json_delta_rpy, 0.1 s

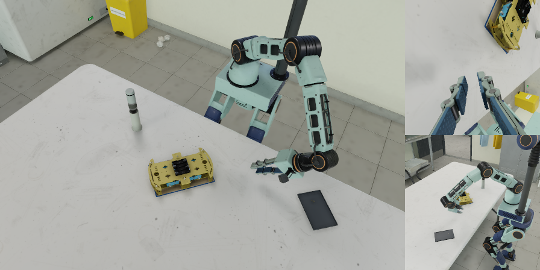R 397 264 836, -1 -67 -74, 14 -73 66, 22. Base. Camera 1087 396 1830, -55 -31 -77, -52 85 3

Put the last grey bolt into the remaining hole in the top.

{"arm": {"position": {"x": -1.6, "y": 14.4, "z": -1.5}, "rotation": {"roll": 2.7, "pitch": -3.2, "yaw": -4.3}}}
